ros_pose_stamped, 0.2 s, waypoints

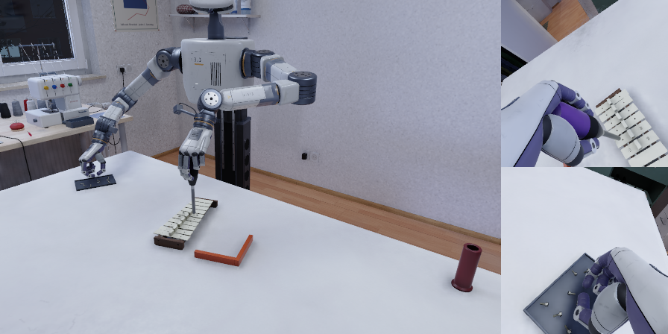R 493 -335 24, 12 30 -95, 92 -38 0, 0, tips 17 35 106, 19 59 108, 6 43 74, -10 40 66, -21 39 60. L 650 200 190, -1 0 -100, -100 0 1, 27, tips 15 -23 124, 24 -64 125, 6 -65 125, -10 -44 56, -22 -42 51. Base. Camera 1510 714 617, -87 -33 -38, -36 93 1
right_pose: {position: {x: 0.4933, y: -0.3353, z: 0.0238}, orientation: {x: -0.820, y: -0.549, z: -0.136, w: 0.091}}
right_gripper: {position: 0.0005}
right_thumb: {thumb_x: 0.0174, thumb_y: 0.0354, thumb_z: 0.1063}
right_index: {index_x: 0.0186, index_y: 0.0585, index_z: 0.1079}
right_middle: {middle_x: 0.0061, middle_y: 0.0433, middle_z: 0.0743}
right_ring: {ring_x: -0.0100, ring_y: 0.0404, ring_z: 0.0662}
right_little: {little_x: -0.0214, little_y: 0.0387, little_z: 0.0597}
left_pose: {position: {x: 0.6501, y: 0.2003, z: 0.1901}, orientation: {x: 0.708, y: -0.706, z: -0.003, w: 0.006}}
left_gripper: {position: 0.0272}
left_thumb: {thumb_x: 0.0149, thumb_y: -0.0226, thumb_z: 0.1238}
left_index: {index_x: 0.0240, index_y: -0.0645, index_z: 0.1251}
left_middle: {middle_x: 0.0061, middle_y: -0.0650, middle_z: 0.1254}
left_ring: {ring_x: -0.0101, ring_y: -0.0435, ring_z: 0.0562}
left_little: {little_x: -0.0216, little_y: -0.0418, little_z: 0.0506}
base: {forward: 0.0000, left: 0.0000, turn_left: 0.000}

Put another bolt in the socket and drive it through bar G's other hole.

right_pose: {position: {x: 0.4924, y: -0.3366, z: 0.0168}, orientation: {x: -0.822, y: -0.547, z: -0.131, w: 0.087}}
right_gripper: {position: 0.0006}
right_thumb: {thumb_x: 0.0174, thumb_y: 0.0352, thumb_z: 0.1063}
right_index: {index_x: 0.0186, index_y: 0.0587, index_z: 0.1078}
right_middle: {middle_x: 0.0060, middle_y: 0.0440, middle_z: 0.0738}
right_ring: {ring_x: -0.0100, ring_y: 0.0404, ring_z: 0.0663}
right_little: {little_x: -0.0213, little_y: 0.0386, little_z: 0.0597}
left_pose: {position: {x: 0.6497, y: 0.2001, z: 0.1916}, orientation: {x: 0.708, y: -0.706, z: -0.003, w: 0.006}}
left_gripper: {position: 0.0124}
left_thumb: {thumb_x: 0.0183, thumb_y: -0.0576, thumb_z: 0.1108}
left_index: {index_x: 0.0216, index_y: -0.0489, index_z: 0.1195}
left_middle: {middle_x: 0.0053, middle_y: -0.0502, middle_z: 0.1185}
left_ring: {ring_x: -0.0101, ring_y: -0.0435, ring_z: 0.0559}
left_little: {little_x: -0.0212, little_y: -0.0416, little_z: 0.0512}
base: {forward: 0.0000, left: 0.0002, turn_left: 0.000}
